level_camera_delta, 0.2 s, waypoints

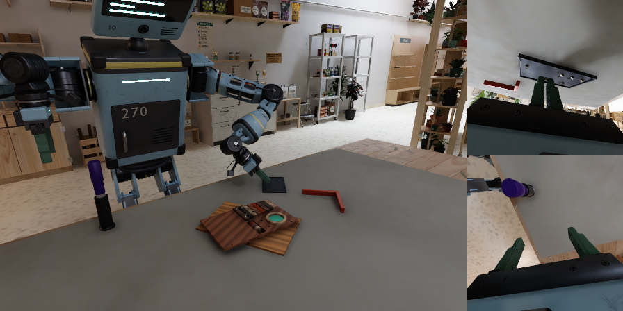R -485 190 644, 0 100 0, 49 0 -87, 85. L 123 437 997, 69 73 1, -2 0 100, 6. Base. Camera 472, -1 31 95, 100 3 0

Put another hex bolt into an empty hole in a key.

R500500500 L489460446499496536494 B500500500
